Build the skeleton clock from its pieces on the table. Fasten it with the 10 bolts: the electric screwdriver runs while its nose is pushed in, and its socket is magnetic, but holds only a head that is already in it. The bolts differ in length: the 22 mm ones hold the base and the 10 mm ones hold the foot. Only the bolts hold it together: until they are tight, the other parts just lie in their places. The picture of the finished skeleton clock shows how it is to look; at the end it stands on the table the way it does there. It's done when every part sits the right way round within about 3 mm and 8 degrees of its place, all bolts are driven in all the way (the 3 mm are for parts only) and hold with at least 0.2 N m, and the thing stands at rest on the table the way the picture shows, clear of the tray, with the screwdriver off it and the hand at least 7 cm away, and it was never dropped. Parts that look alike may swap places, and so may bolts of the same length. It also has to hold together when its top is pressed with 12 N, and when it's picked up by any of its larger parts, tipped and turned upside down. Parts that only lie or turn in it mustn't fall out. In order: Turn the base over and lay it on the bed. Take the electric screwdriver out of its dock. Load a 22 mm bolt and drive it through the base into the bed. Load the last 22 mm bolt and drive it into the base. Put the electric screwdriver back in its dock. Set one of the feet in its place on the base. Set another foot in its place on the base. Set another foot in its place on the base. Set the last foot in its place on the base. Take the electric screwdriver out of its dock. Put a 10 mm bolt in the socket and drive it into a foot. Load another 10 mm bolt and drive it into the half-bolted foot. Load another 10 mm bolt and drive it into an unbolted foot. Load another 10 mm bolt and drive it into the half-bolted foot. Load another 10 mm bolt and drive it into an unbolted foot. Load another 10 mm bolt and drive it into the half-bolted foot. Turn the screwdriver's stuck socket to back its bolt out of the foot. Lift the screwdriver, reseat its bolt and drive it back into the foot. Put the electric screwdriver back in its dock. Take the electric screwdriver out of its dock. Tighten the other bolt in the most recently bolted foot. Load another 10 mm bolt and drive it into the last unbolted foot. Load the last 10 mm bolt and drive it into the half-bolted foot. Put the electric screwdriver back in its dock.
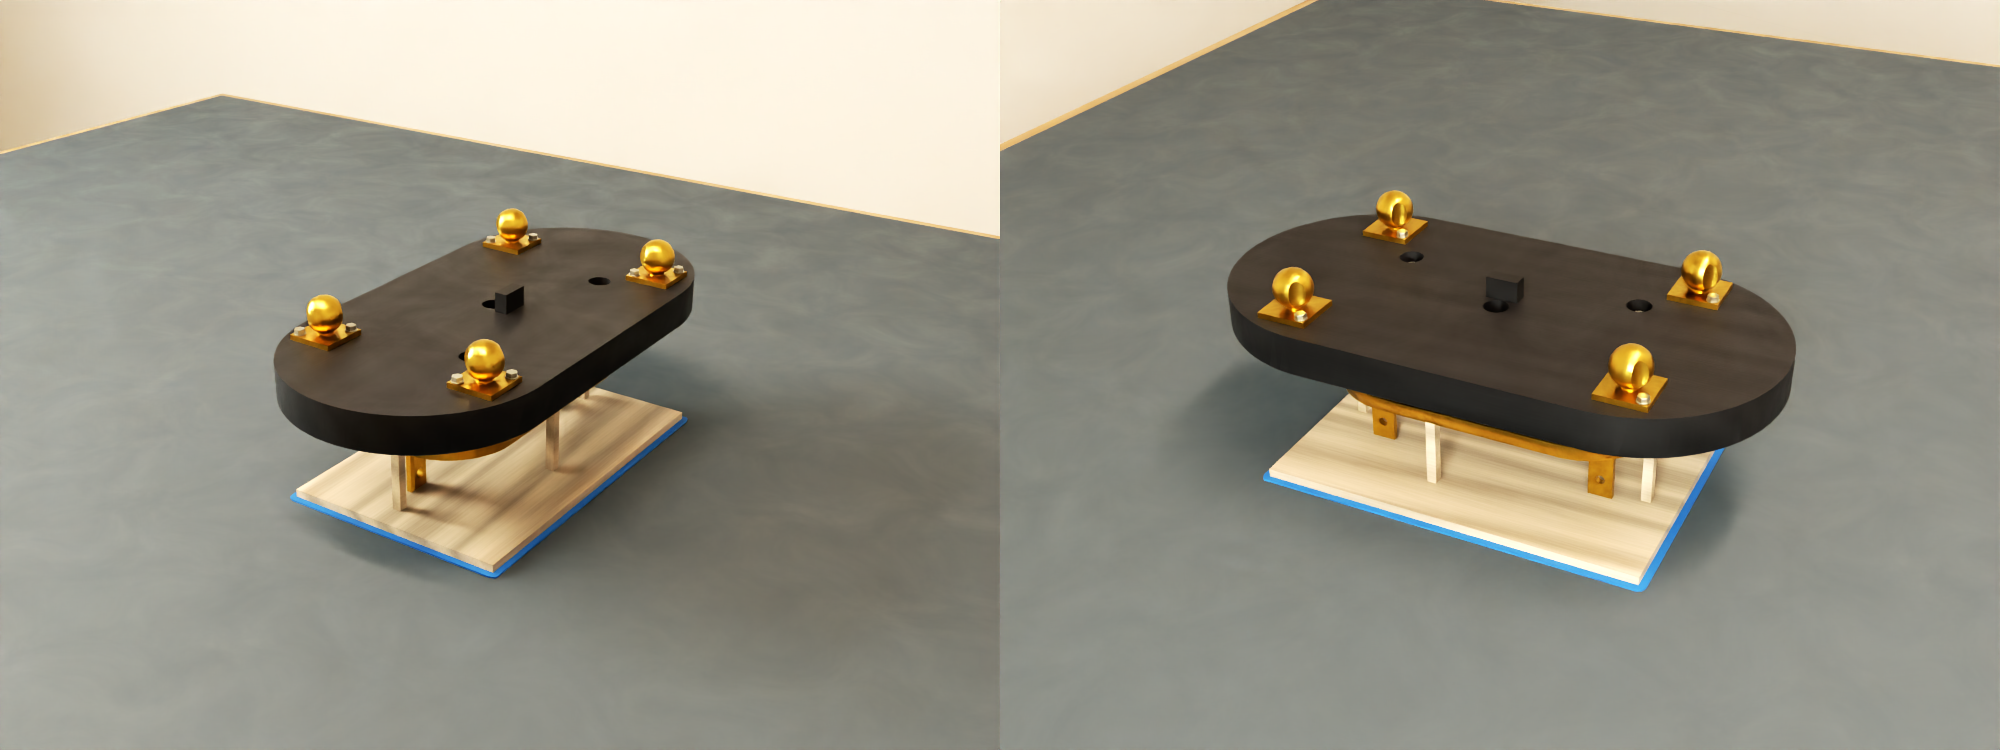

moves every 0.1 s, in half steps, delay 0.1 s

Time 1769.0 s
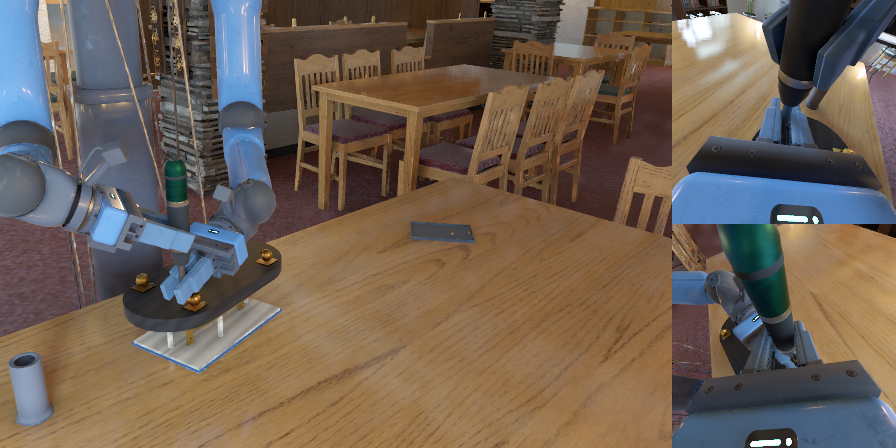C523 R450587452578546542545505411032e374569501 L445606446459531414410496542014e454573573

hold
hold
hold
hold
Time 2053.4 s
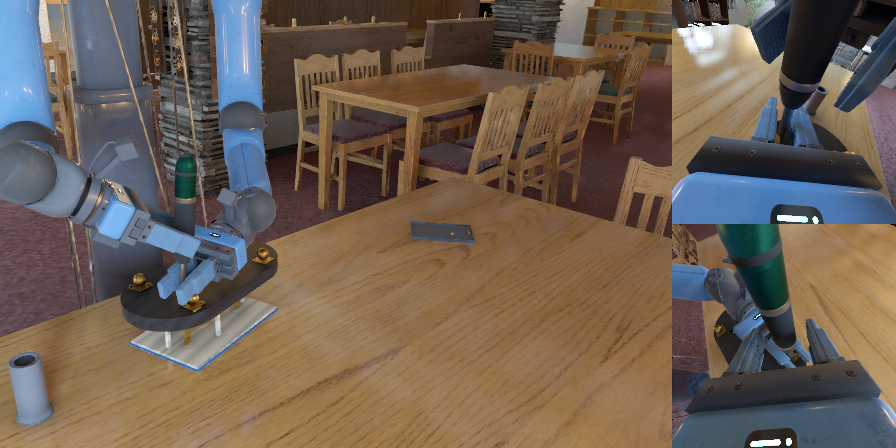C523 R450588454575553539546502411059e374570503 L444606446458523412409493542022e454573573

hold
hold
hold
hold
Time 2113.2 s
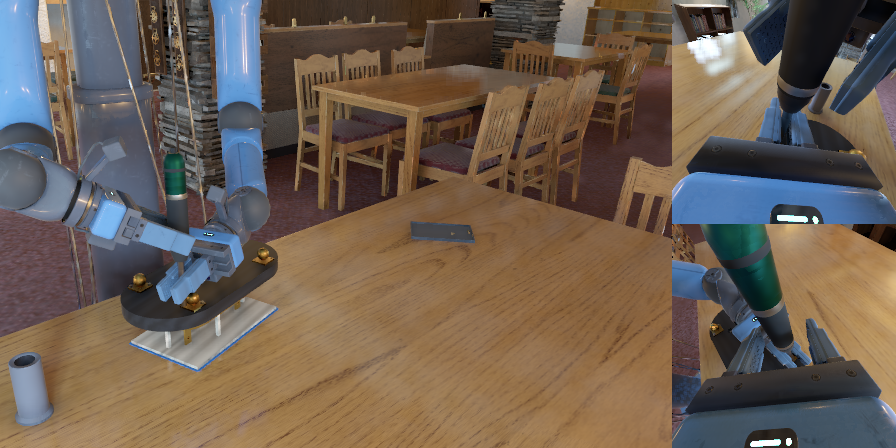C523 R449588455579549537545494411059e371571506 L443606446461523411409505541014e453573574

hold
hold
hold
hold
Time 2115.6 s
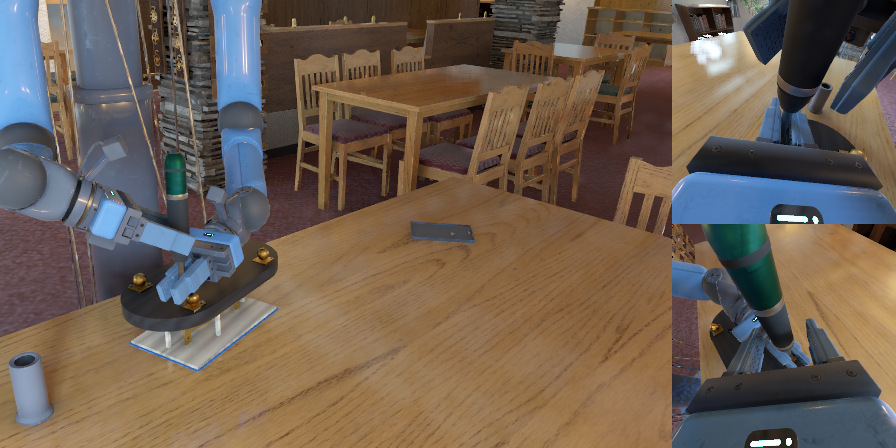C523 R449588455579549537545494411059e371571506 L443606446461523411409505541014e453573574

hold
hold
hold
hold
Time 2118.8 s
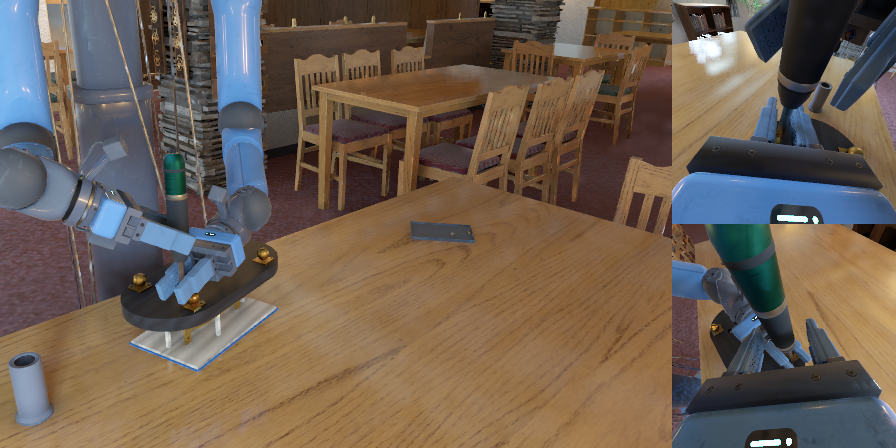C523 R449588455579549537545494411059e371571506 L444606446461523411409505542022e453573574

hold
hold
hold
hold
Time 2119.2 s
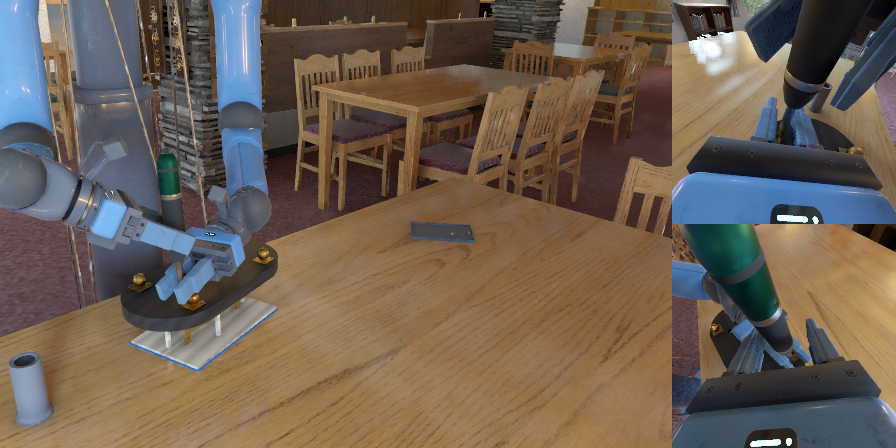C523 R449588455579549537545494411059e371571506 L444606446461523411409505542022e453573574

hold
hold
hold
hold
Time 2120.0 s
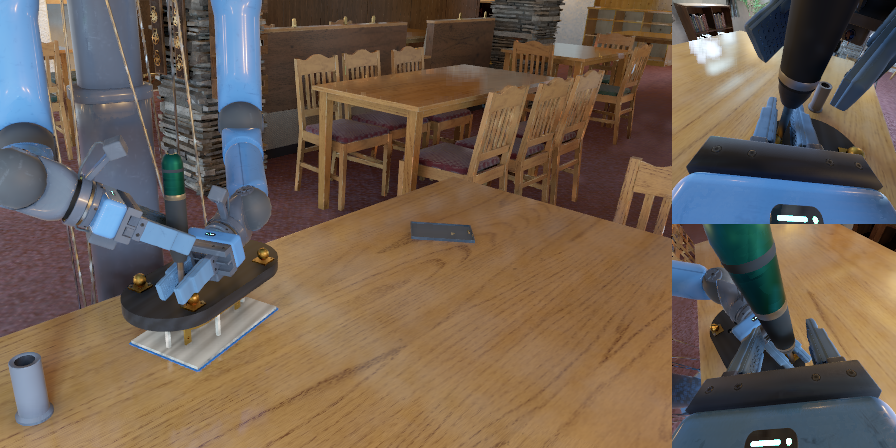C523 R449588455579549537545494411059e371571506 L444606446461523411409505542022e453573574

hold
hold
hold
hold
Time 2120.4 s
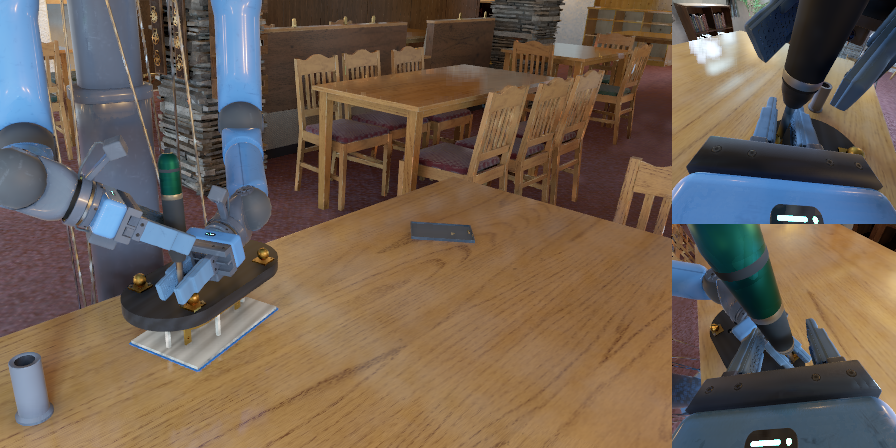C523 R449588455579549537545494411059e371571506 L444606446461523411409505542022e453573574

hold
hold
hold
hold
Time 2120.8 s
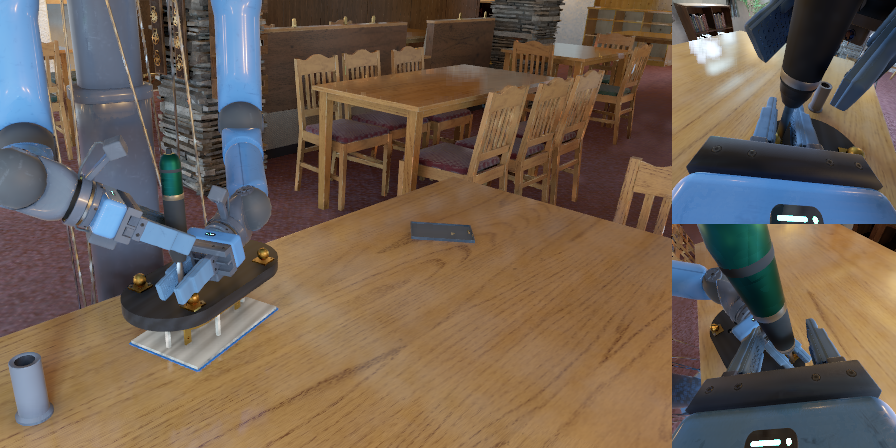C523 R449588455579549537545494411059e371571506 L444606446461523411409505542022e453573574

hold
hold
hold
hold
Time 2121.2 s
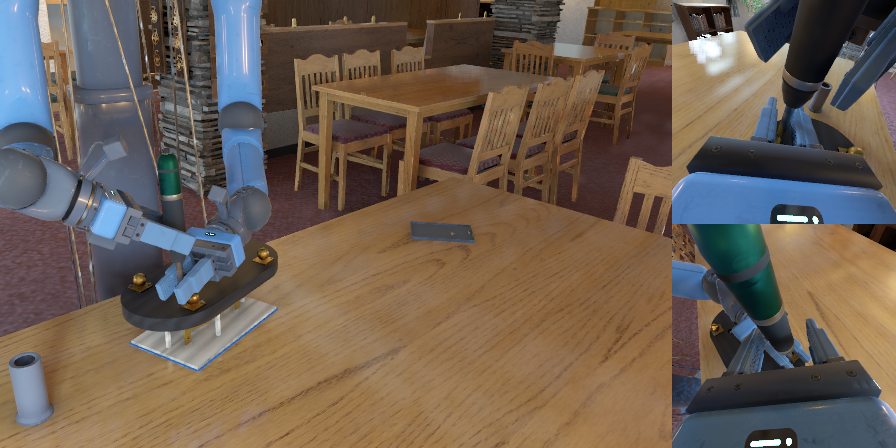C523 R449588455579549537545494411059e371571506 L444606446461523411409505542022e453573574

hold
hold
hold
hold
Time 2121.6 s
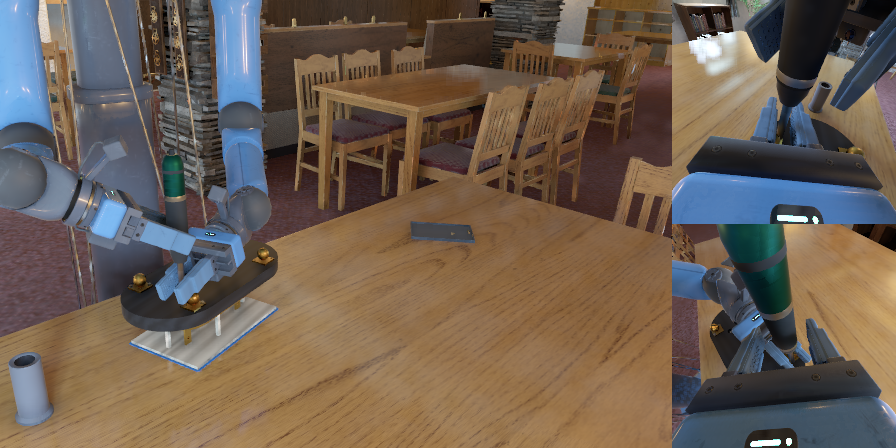C523 R449588455579549537545494411059e371571506 L444606446461523411409505542022e453573574

hold
hold
hold
hold
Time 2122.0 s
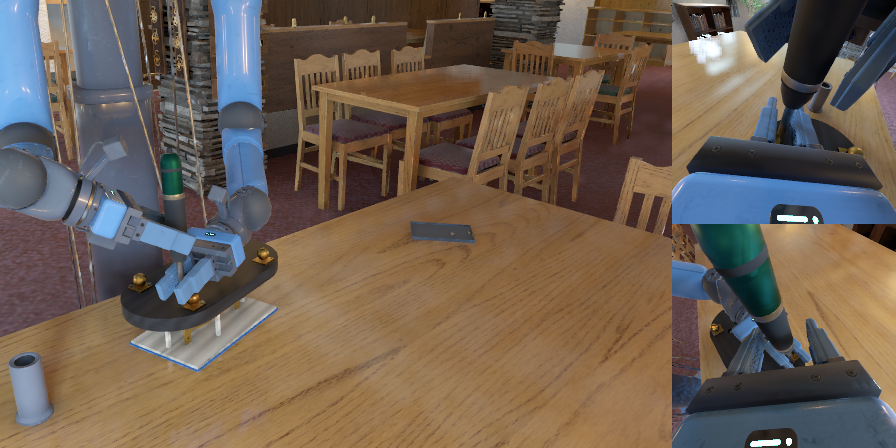C523 R449588455579549537545494411059e371571506 L444606446461523411409505542022e453573574

hold
hold
hold
L496500501502510500500
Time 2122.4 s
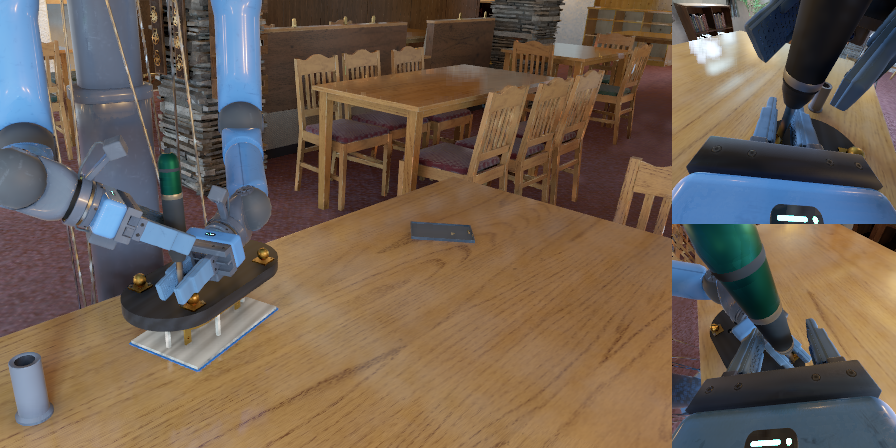C523 R449588455579549537545494411059e371571506 L444606446461523411409505542022e453573574

R498498500500500498500 L494500503502524498500
R496498501 L493500505500530498500
R496500501502500498500 L493498505500532498500
R498500500 L493498505501532496500
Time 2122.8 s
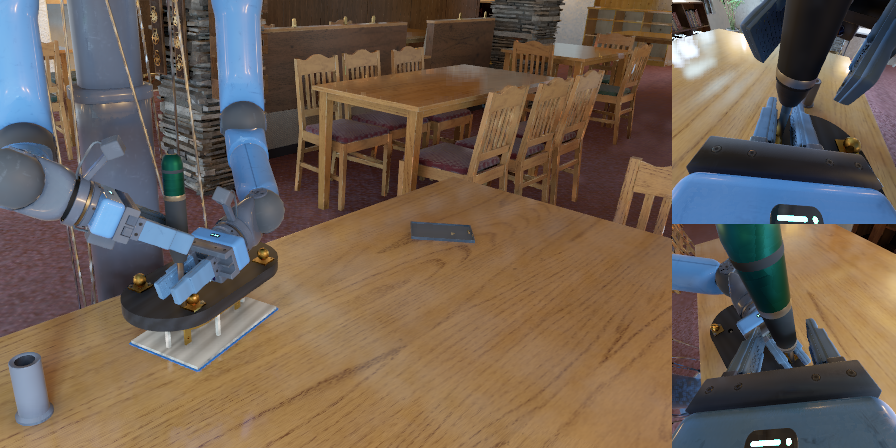C523 R448588455580548537545493411059e371571507 L442606447446524419418506557022e455572570

R498500500500500498500 L493500505501532496500
L495500507502532498500
R500500500500500498500 L495498507502532498500
L495500507502532498500
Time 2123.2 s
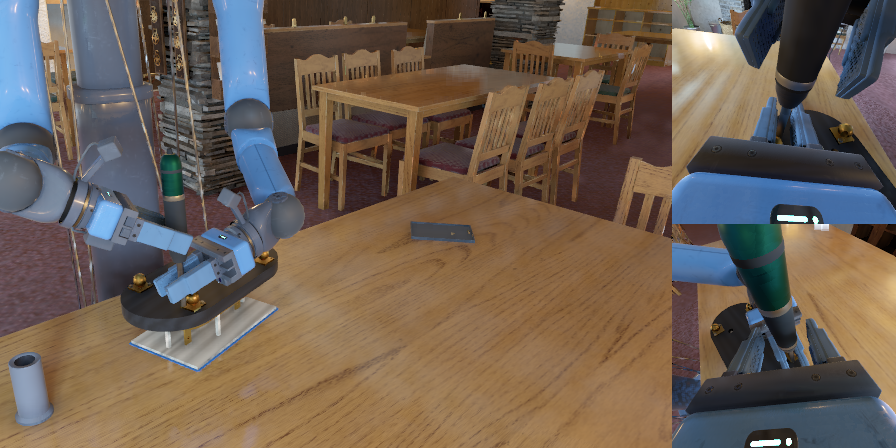C523 R448588455580547537545493411059e371571507 L441606448429526435434507575022e459569561

L493500505502532498500
L493500505501532496500
L495500507501532496500
L499500506500522498500
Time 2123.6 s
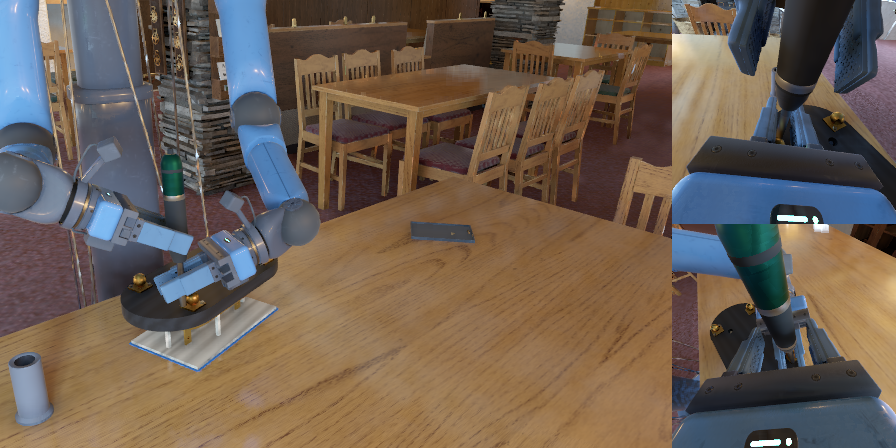C523 R448588455581546537545493411059e371571507 L440606450416528454454508588022e464564550

L500500502500510500500
L498500502
hold
hold
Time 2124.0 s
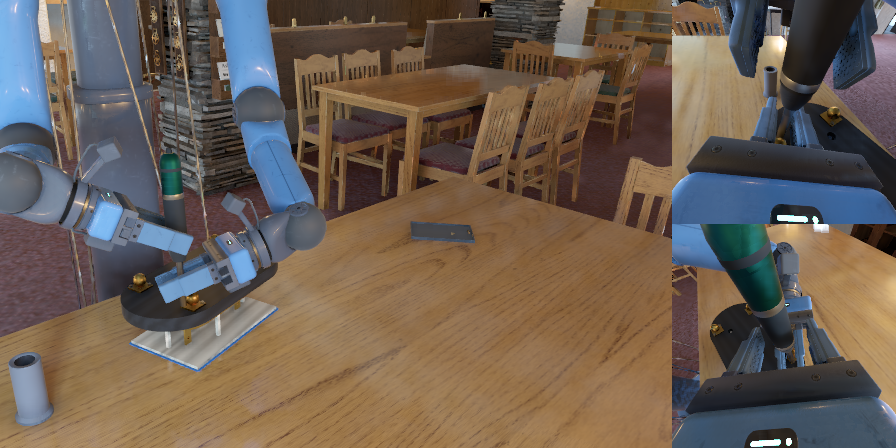C523 R448588455581546537545493411059e371571507 L440606450413528460461508592022e466560544

hold
hold
hold
hold
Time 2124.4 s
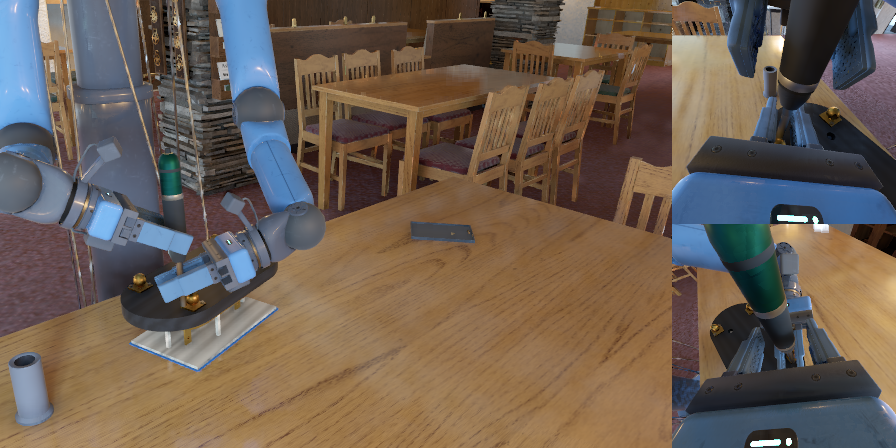C523 R448588455581546537545493411059e371571507 L439606450413528460461508592022e466560544

hold
hold
hold
hold
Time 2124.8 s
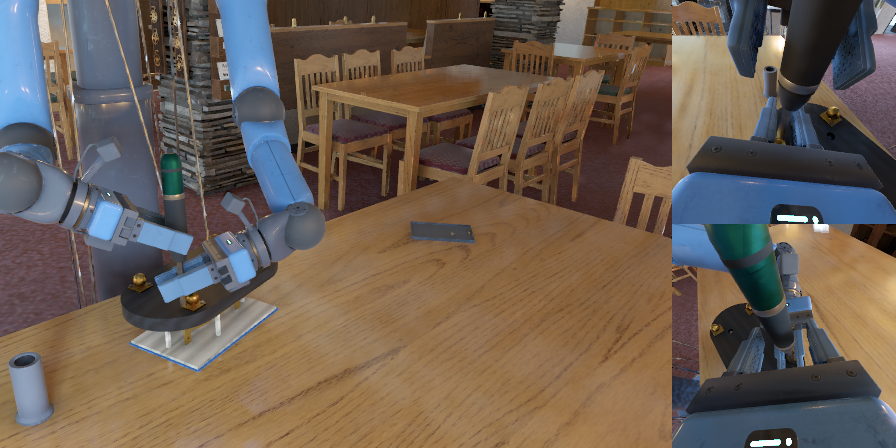C523 R448588455581546537545493411059e371571507 L439606450413528460461508592022e466560544

hold
hold
hold
hold
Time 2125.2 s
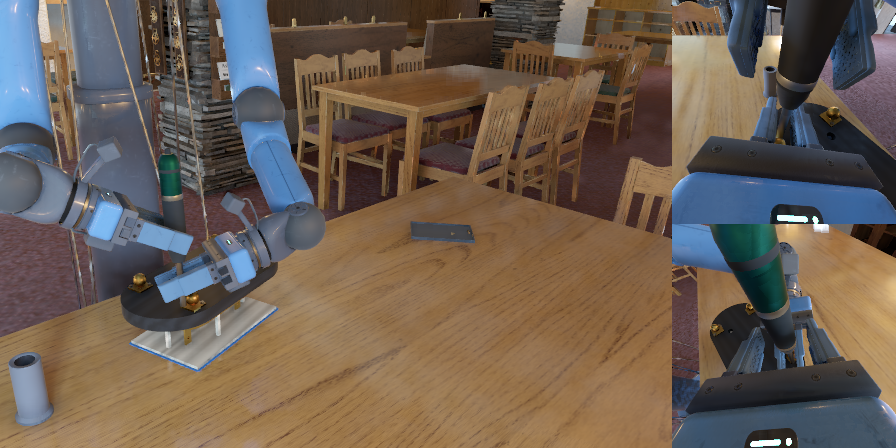C523 R448588455581546537545493411059e371571507 L439606450413528460461508592022e466560544

hold
hold
hold
L502500498500500500478
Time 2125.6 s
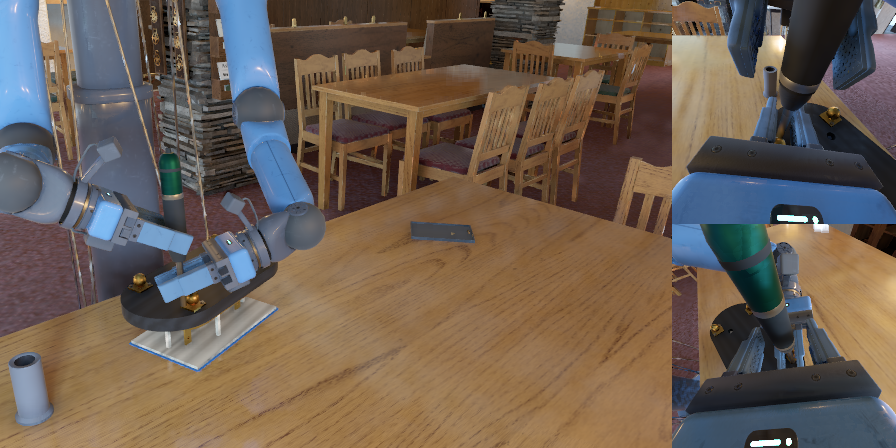C523 R448588455581546537545493411059e371571507 L439606450413528460461508592022e466560544

hold
hold
L500500500
hold
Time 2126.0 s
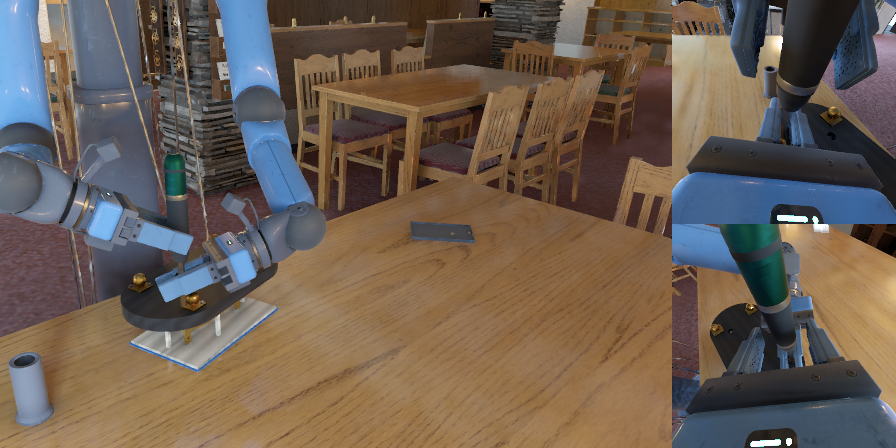C523 R448588455581546537545493411059e371571507 L440606450413528460461508592014e467560543

hold
hold
hold
hold
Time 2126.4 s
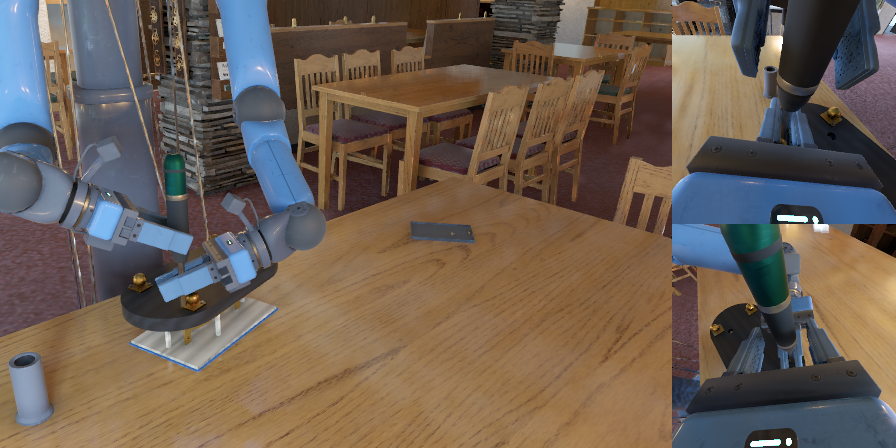C523 R448588455581546537545493411059e371571507 L440606450413528460461508592014e467560543

L500500498500496498500
L501500496500488500500
L503500495498484500500
L501498496498484500500
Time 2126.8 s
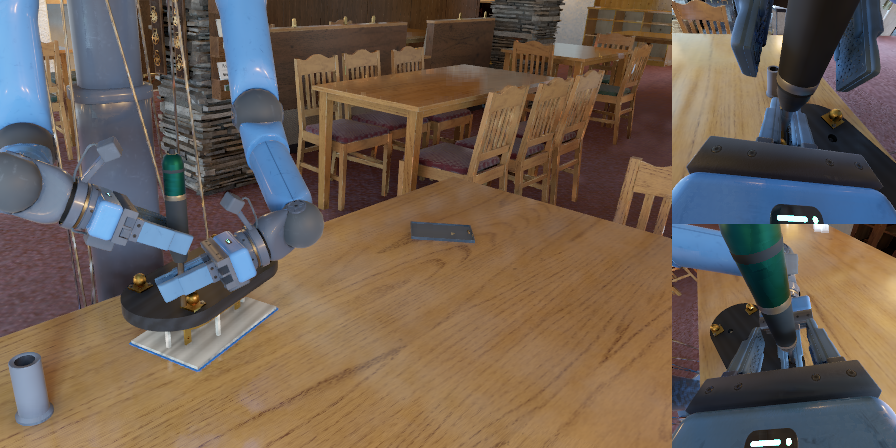C523 R448588455581546537545493411059e371571507 L440606449415529455455508589014e466562546

L501498496500484500500
L503498495500484500500
L504498497500484500500
L504498497498484500500
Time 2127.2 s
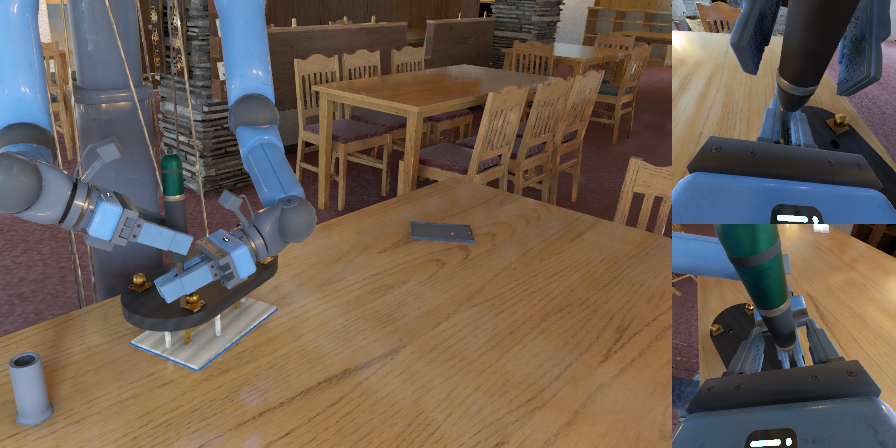C523 R448588455581546537545493411059e371571507 L440606449421529445445508583014e463565552

R500498500 L504498497498484502500
L506498497500484502500
L506498497500484500500
L504498499500484500500
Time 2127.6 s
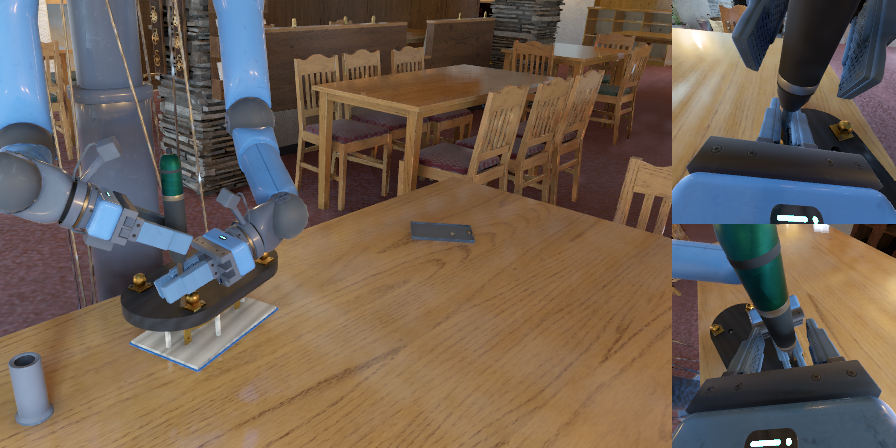C523 R448588455581546537545493411059e371571507 L441606448428528436435508576014e460568558

L504498499500484500500
L504498499500484500500
L504498499500484500500
L504498499500484500500
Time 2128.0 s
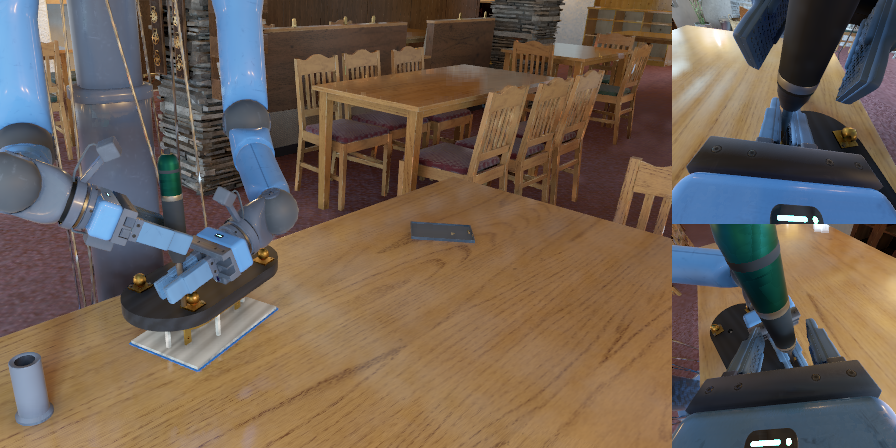C523 R448588455581546537545493411059e371571507 L441606447437528428426508567014e458570563

L504498501500484502500
L504498501500486502500
L504498501500486500500
L504498501500484500500
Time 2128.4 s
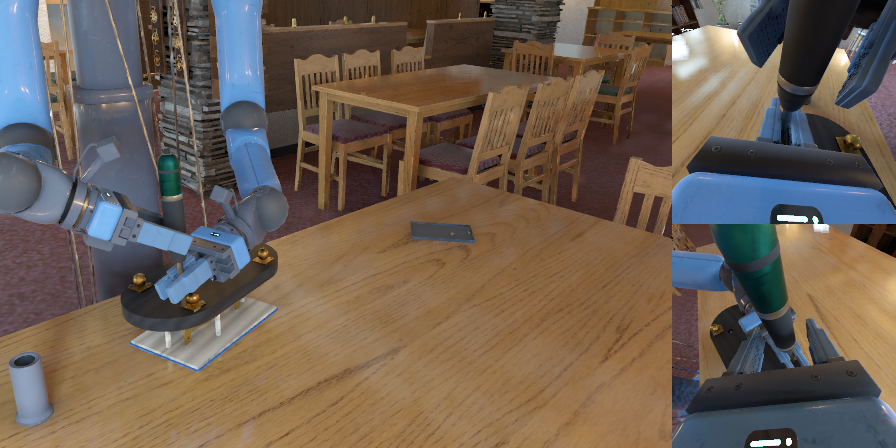C523 R448588455581546537545493411059e371571507 L442606447445528421419507559014e456572568

L504500501500482500500
L502500502500484502500
L503502504500486500500
L505502503502484502500
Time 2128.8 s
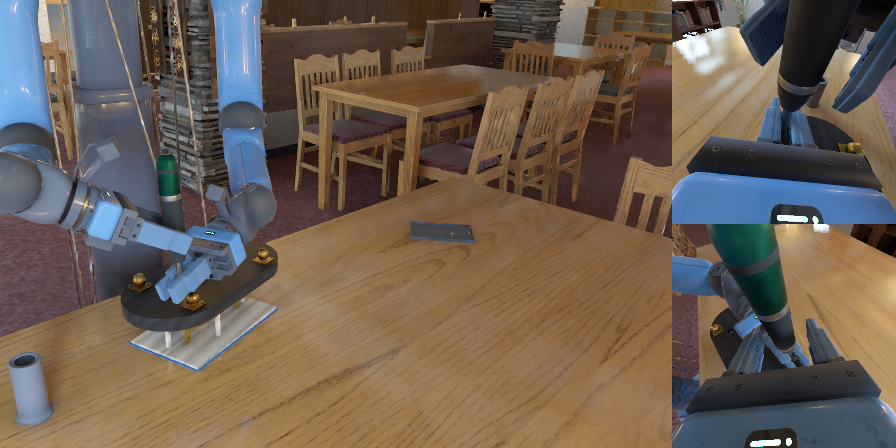C523 R448588455581546537545493411059e371571507 L443606446456527414412508548014e454572572

L505502503502488502500
hold
hold
hold
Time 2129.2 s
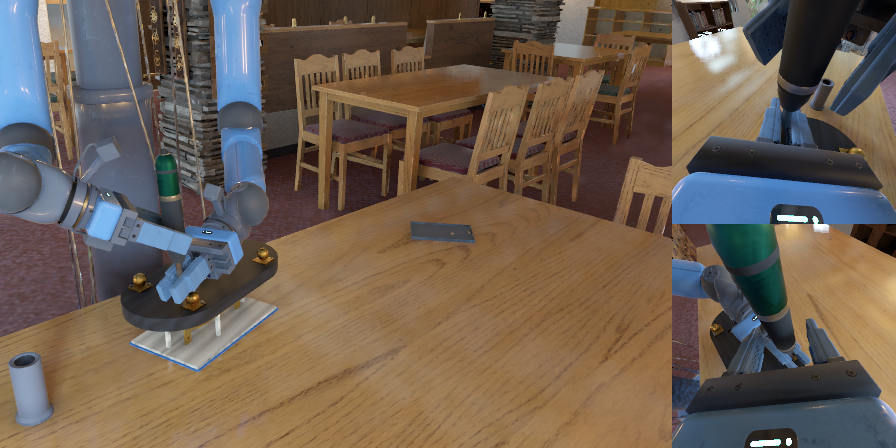C523 R448588455581546537545493411059e371571507 L443606446462527412410508542014e453573574

hold
hold
hold
hold
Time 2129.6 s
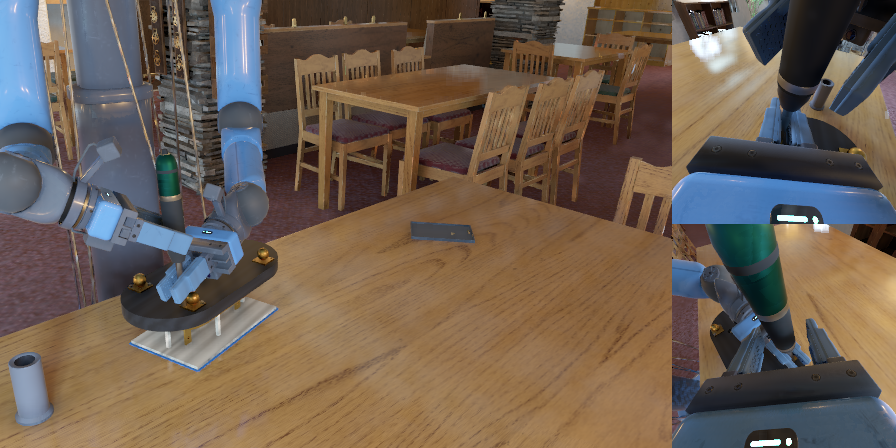C523 R448588455581546537545493411059e371571507 L443606446462527412409508542014e453573574

hold
hold
hold
hold
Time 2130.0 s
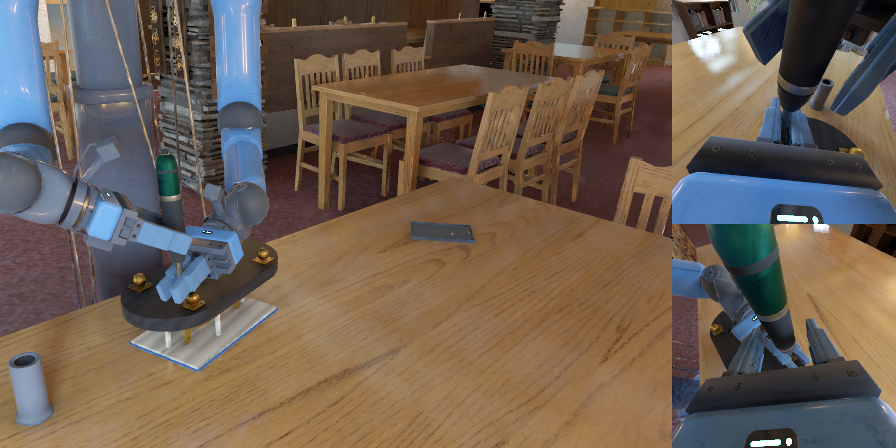C523 R448588455581546537545493411059e371571507 L443606446462527412410508542014e453573574

hold
hold
hold
hold
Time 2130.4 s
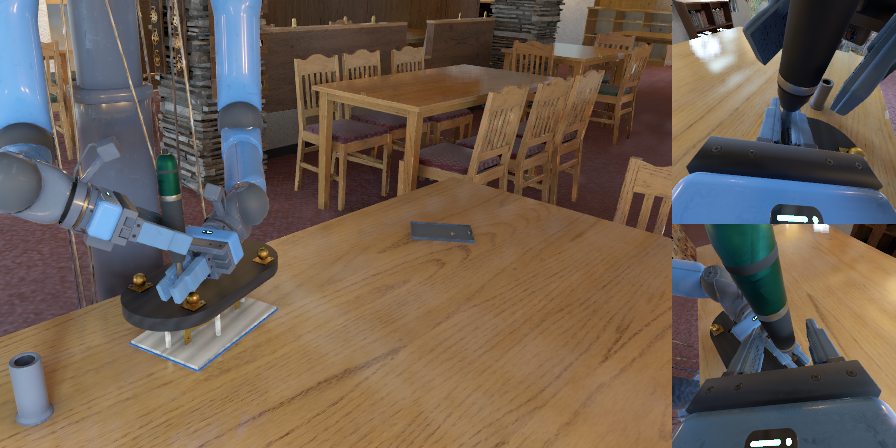C523 R448588455581546537545493411059e371571507 L443606446461527412410508542014e453573574

hold
hold
hold
hold
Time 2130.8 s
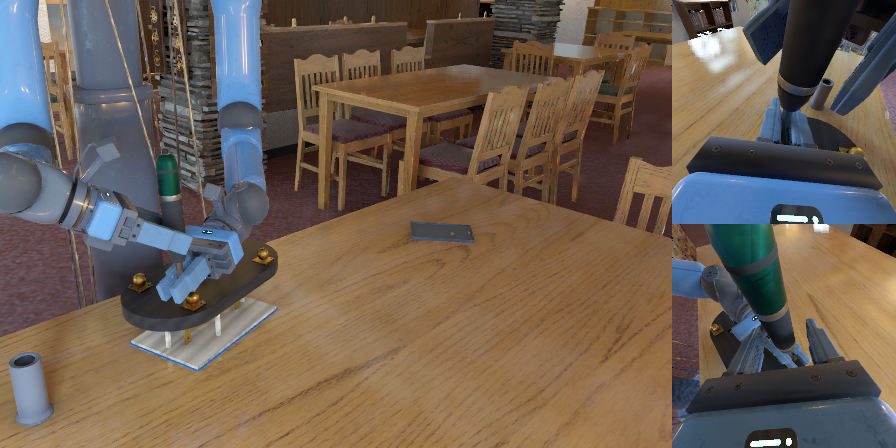C523 R448588455581546537545493411059e371571507 L443606446461527412410508542014e453573574

hold
hold
hold
hold
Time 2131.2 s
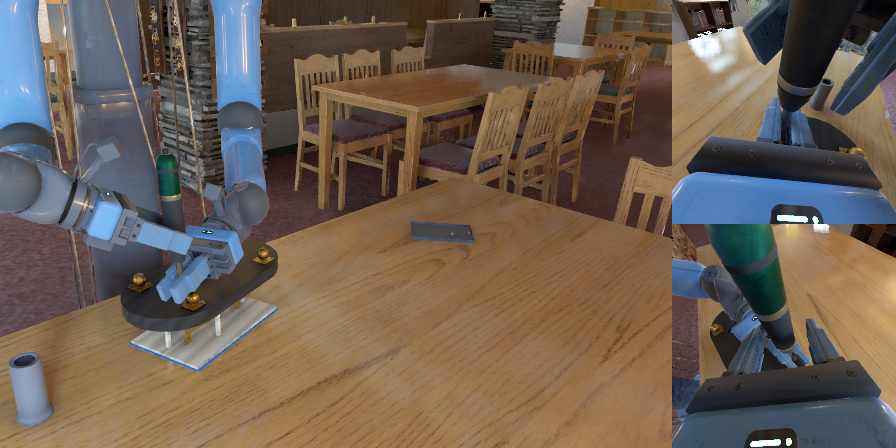C523 R448588455581546537545493411059e371571507 L443606446461527412410508542014e453573574

hold
hold
hold
hold
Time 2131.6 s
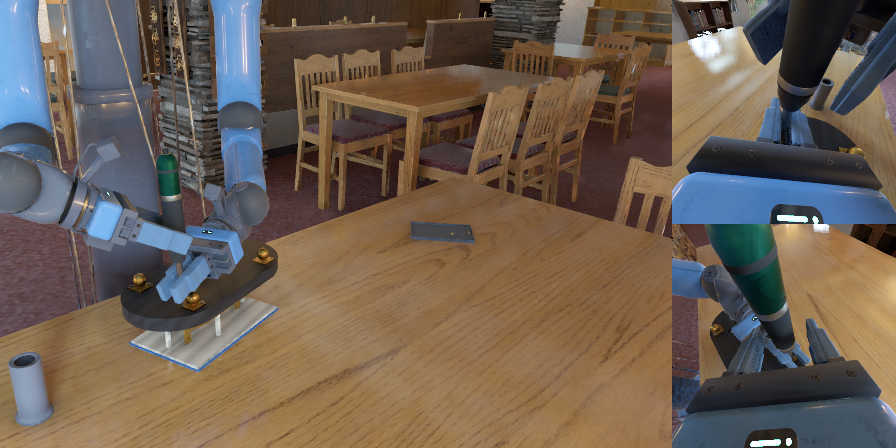C523 R448588455581546537545493411059e371571507 L443606446461527412410508542014e453573575

hold
hold
hold
hold
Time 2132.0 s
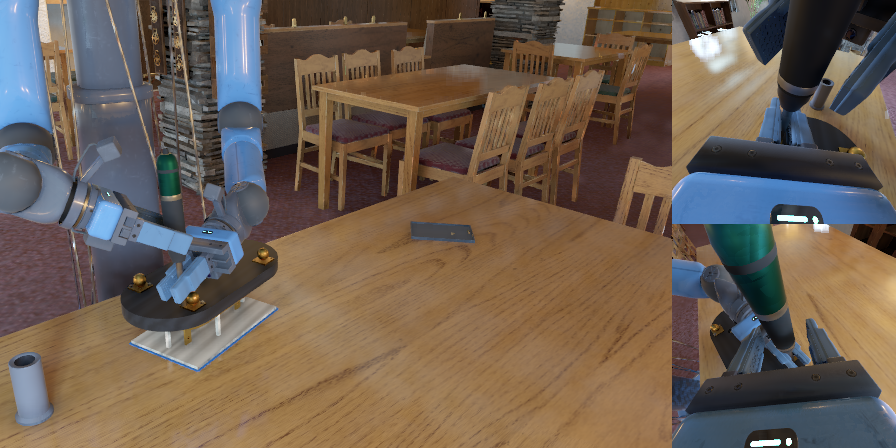C523 R448588455581546537545493411059e371571507 L443606446462527412410508542014e453573575

hold
hold
hold
hold
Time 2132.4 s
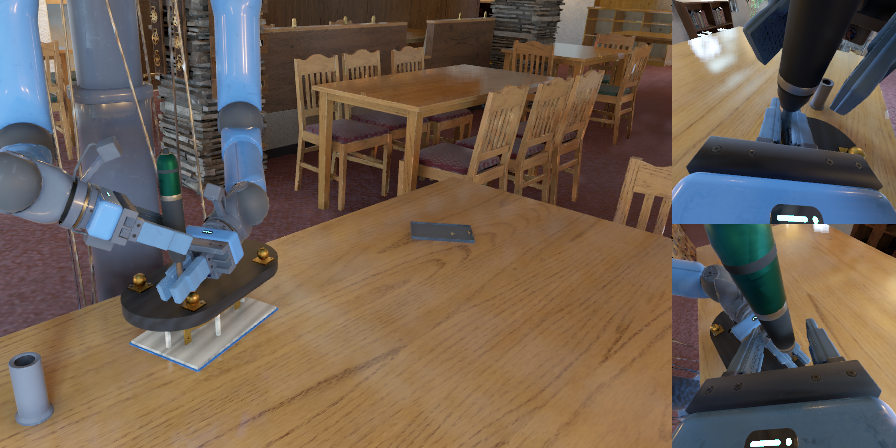C523 R448588455581546537545493411059e371571507 L443606446461527412410508542014e453573575

hold
hold
hold
hold
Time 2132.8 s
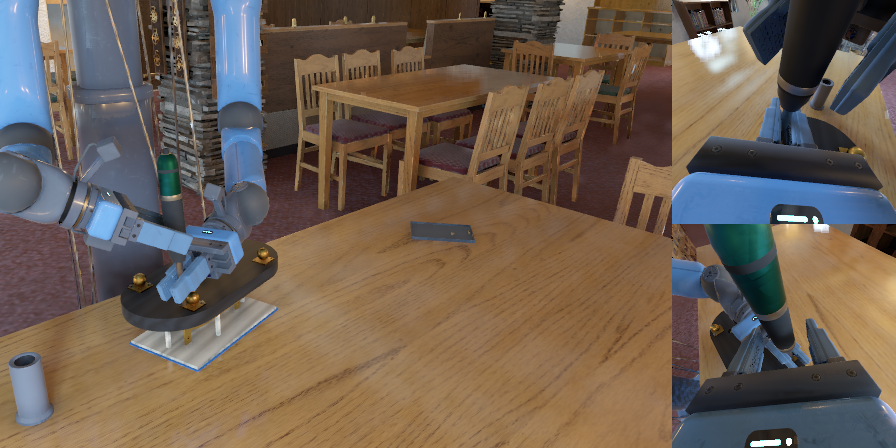C523 R448588455581546537545493411059e371571507 L443606446461527412410508542014e453573575

hold
hold
hold
hold
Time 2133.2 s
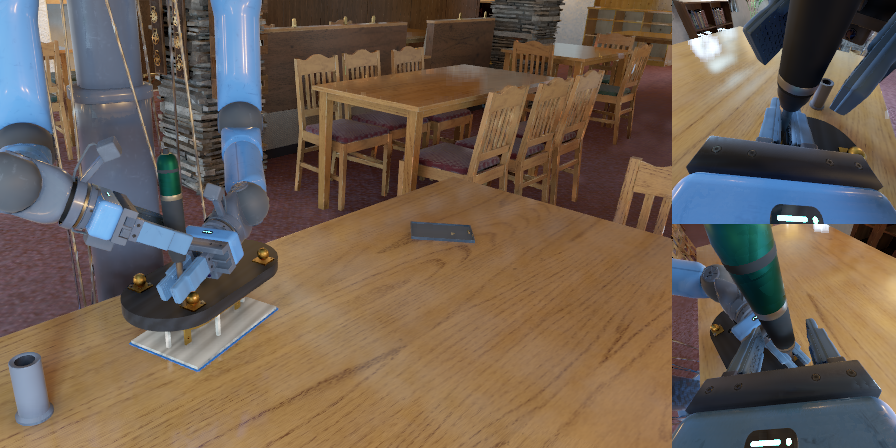C523 R448588455581546537545493411059e371571507 L443606446461527412410508542014e453573575

hold
hold
hold
hold
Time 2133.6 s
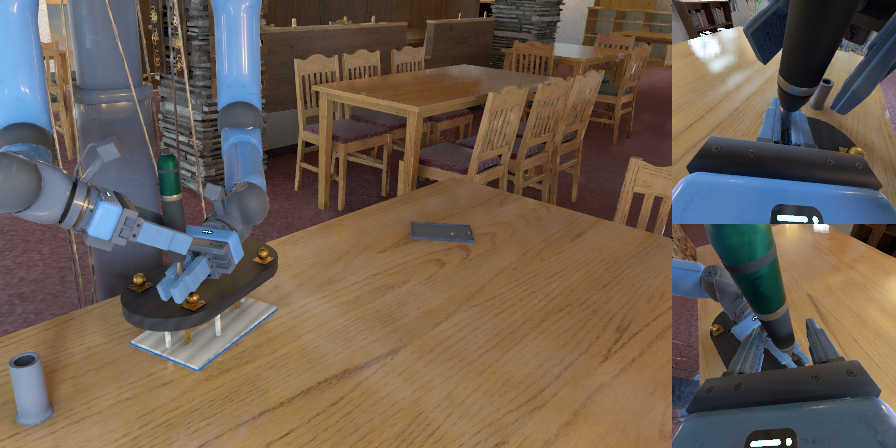C523 R448588455581546537545493411059e371571507 L443606446461527412410508542014e453573575

hold
hold
L498502502502500500515
L498502502502500500508
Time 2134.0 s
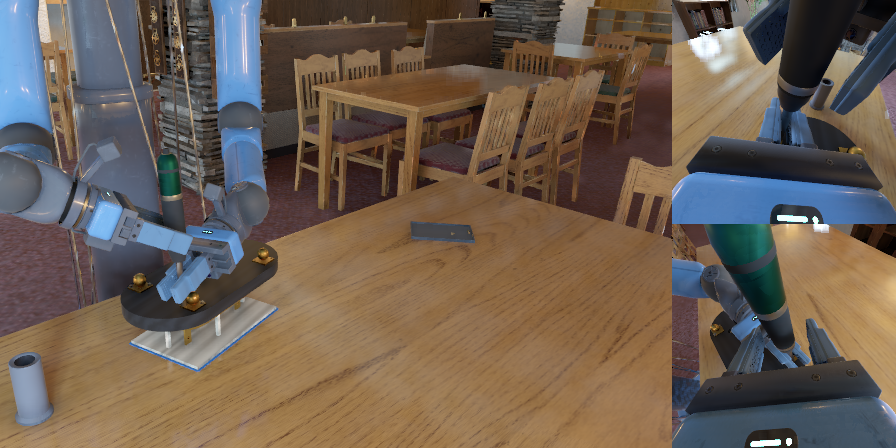C523 R448588455581546537545493411059e371571507 L443606446462527412410508542014e453573575

hold
L501502504
hold
hold
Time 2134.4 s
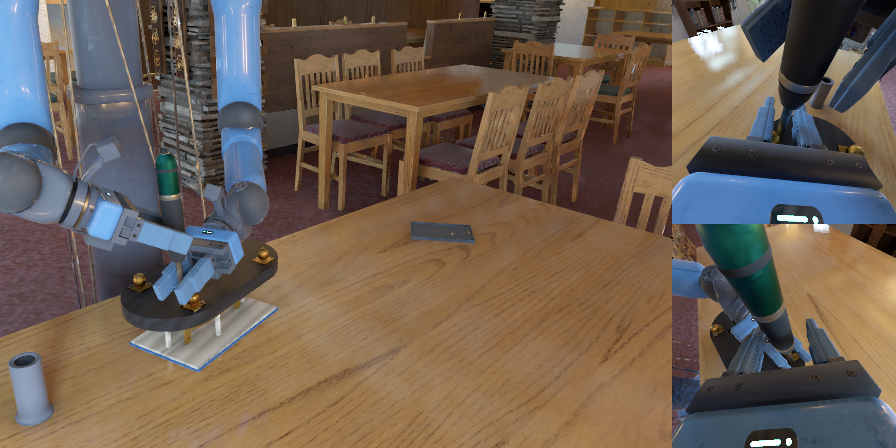C523 R448588455581546537545493411059e371571507 L444606447462528412410508542022e453573575

hold
hold
hold
hold
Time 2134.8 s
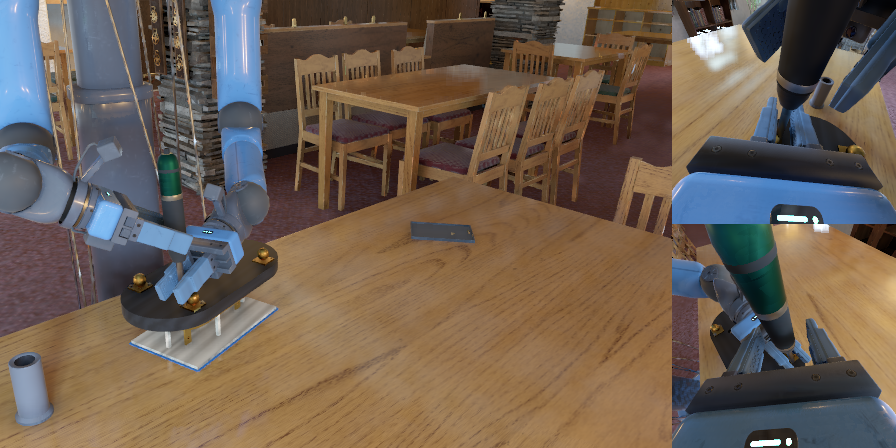C523 R448588455581546537545493411059e371571507 L444606447461528412410507542022e453573575

hold
hold
hold
hold
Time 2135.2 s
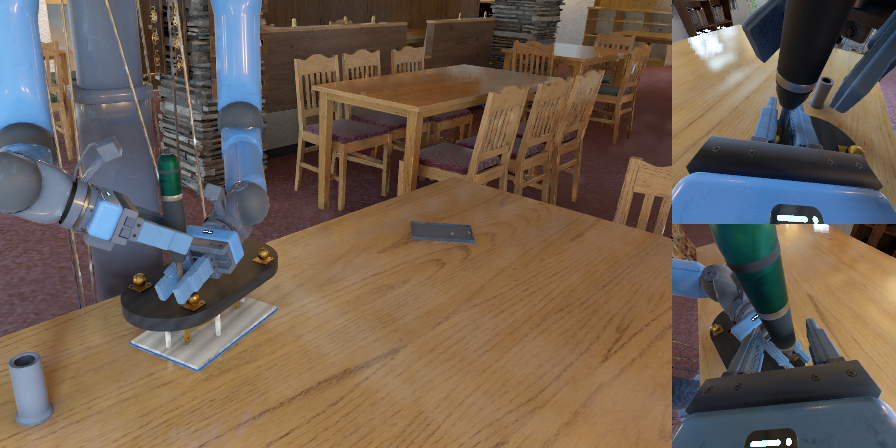C523 R448588455581546537545493411059e371571507 L443606447461528412410507542022e453573575

hold
hold
hold
hold
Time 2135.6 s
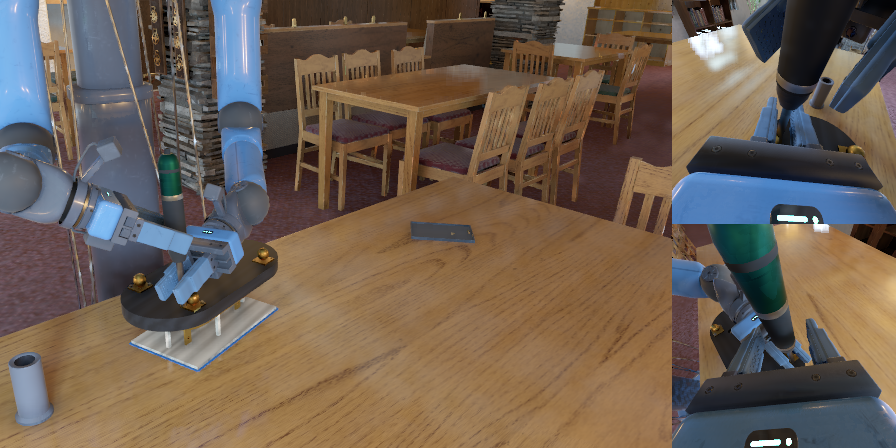C523 R448588455581546537545493411059e371571507 L443606447461528412410507542022e453573575

hold
hold
hold
hold
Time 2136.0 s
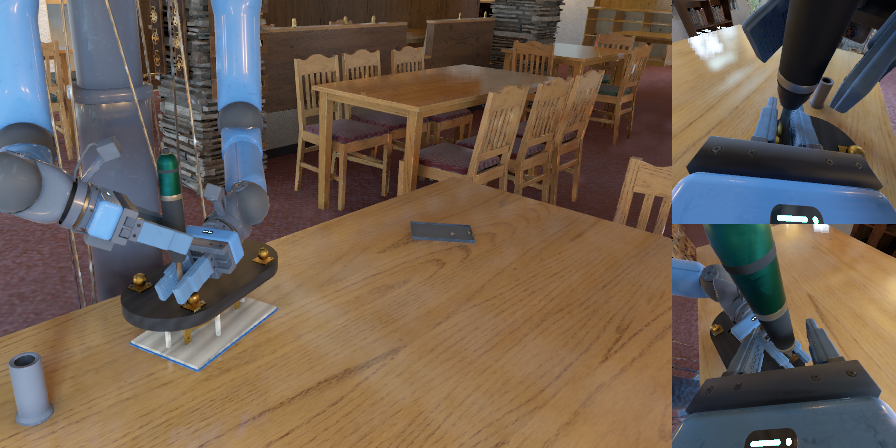C523 R448588455581546537545493411059e371571507 L444606447461528412410507542022e453573575

hold
hold
hold
hold
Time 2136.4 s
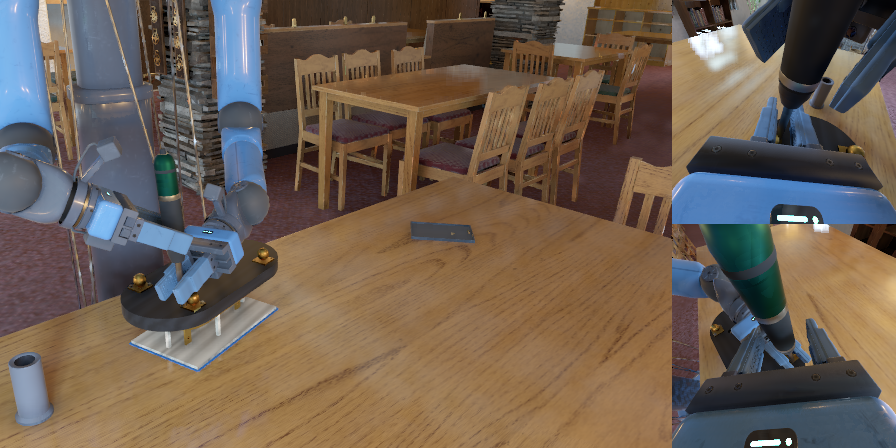C523 R448588455581546537545493411059e371571507 L443606447461528412410507542022e453573575

hold
hold
hold
hold
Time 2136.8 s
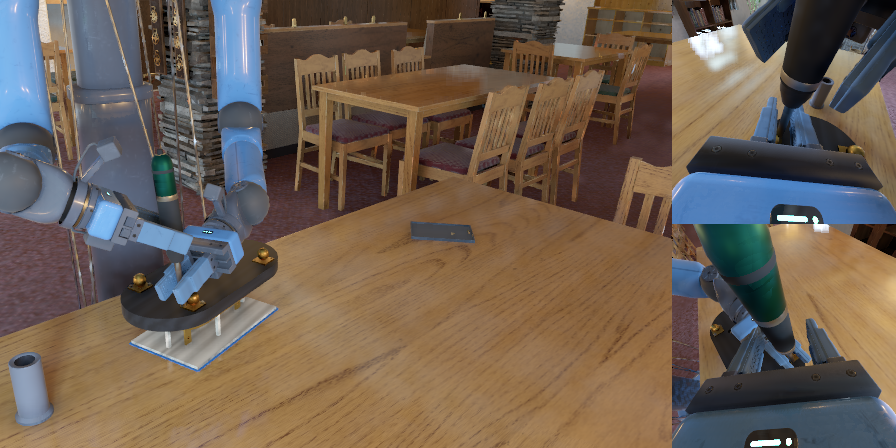C523 R448588455581546537545493411059e371571507 L444606447461528412410507542022e453573575

hold
hold
hold
hold
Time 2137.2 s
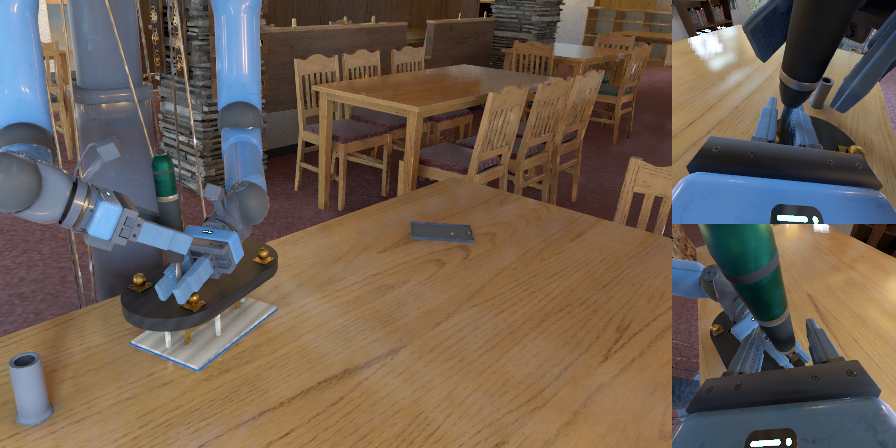C523 R448588455581546537545493411059e371571507 L443606447461528412410507542022e453573575

hold
hold
hold
hold
